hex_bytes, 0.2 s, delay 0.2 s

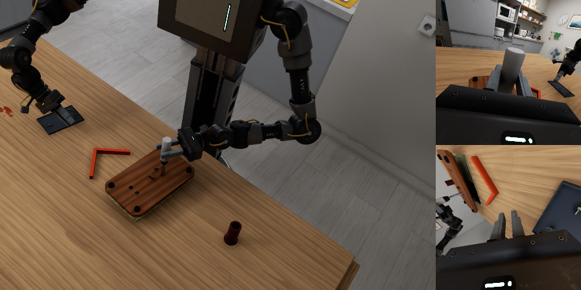R -351 1179 1110, 70 66 -26, -60 75 28, 14. L -2 1053 910, -91 3 -42, -42 0 91, 30. Base. Camera 1250, 13 73 67, 99 -17 0

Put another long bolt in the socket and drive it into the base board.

80E9267D753D88B8DEDFB7F5800800800800800FFF800800800
